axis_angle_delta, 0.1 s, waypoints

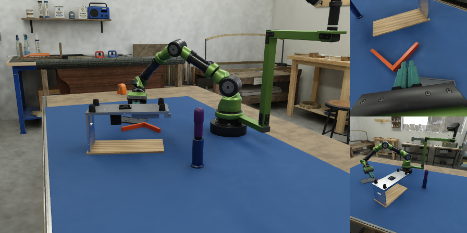R 380 -259 59, 36 72 -59, 90 -44 2, 6. Camera 768 1223 473, -36 -89 -27, -93 38 1

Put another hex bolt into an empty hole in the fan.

position: 2.4 5.2 3.2; rotation: -0.91 0.36 0.20 12.5; gripper: 0.6
